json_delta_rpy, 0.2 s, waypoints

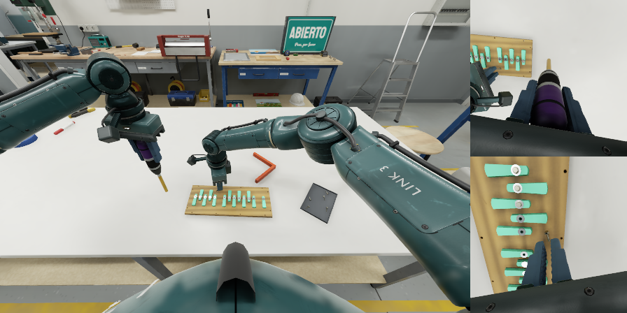R 503 61 42, 0 0 -100, 98 20 -1, 8. L 440 231 251, 2 0 -100, 17 98 1, 32. Base. Head 0 42. Camera 113 0 546, 74 0 -67, 0 -100 0

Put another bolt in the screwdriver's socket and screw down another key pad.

{"right": {"position": {"x": 0.2, "y": 0.0, "z": -11.1}, "rotation": {"roll": 0.0, "pitch": -0.3, "yaw": 1.2}}, "left": {"position": {"x": 0.0, "y": 0.0, "z": 2.6}, "rotation": {"roll": -0.1, "pitch": 0.0, "yaw": -0.1}, "grip": 0.00}, "base": {"forward": 0.0, "left": -0.1, "turn_left": 0.0}}
